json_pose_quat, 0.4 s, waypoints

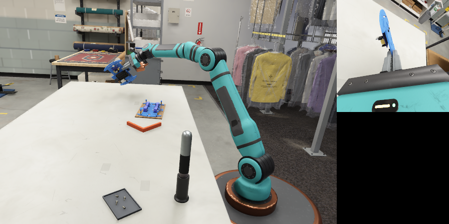R 729 -792 210, 80 -17 -58, 23 -80 55, 3. Base. Camera 688 991 534, -16 -93 -34, -99 15 5
{"arm": {"position": [0.729, -0.792, 0.210], "rotation": [0.212, 0.857, 0.234, 0.408], "gripper": 0.003}, "base": [0.000, 0.000, 0.000]}

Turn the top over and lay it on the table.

{"arm": {"position": [0.744, -0.756, 0.228], "rotation": [0.018, 0.889, 0.099, 0.447], "gripper": 0.000}}
